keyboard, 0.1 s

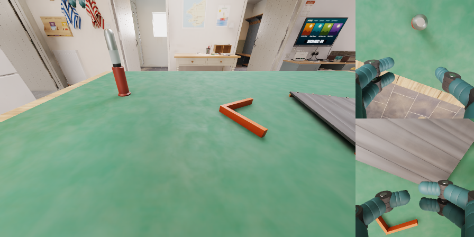R 402 14 221, 0 100 0, 12 0 -99, 10, tips 0 -14 130, 12 13 131, -12 13 131. L -277 -102 435, 0 100 0, 35 0 -94, 56, tips 0 37 146, 12 -36 147, -12 -36 147. Base. Camera 176, 0 54 84, 100 0 0

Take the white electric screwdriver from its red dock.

L> x1 B 3 -13 0.0
